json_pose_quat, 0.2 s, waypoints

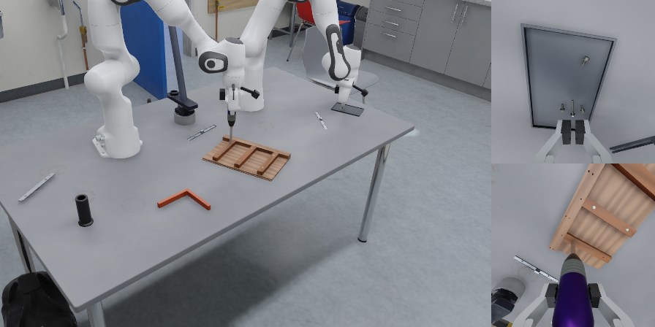R 325 10 184, 0 0 -100, 78 -63 1, 35. L 384 705 45, 0 0 -100, 48 -88 0, 5. Camera 1582 -1088 986, -61 58 -54, 67 74 4
{"right": {"position": [0.325, 0.010, 0.184], "rotation": [0.003, 0.902, 0.432, 0.000], "gripper": 0.035}, "left": {"position": [0.384, 0.705, 0.045], "rotation": [0.000, -0.969, -0.249, -0.003], "gripper": 0.005}}

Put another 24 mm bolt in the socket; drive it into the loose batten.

{"right": {"position": [0.325, 0.009, 0.179], "rotation": [0.001, 0.902, 0.432, 0.001], "gripper": 0.000}, "left": {"gripper": 0.007}}
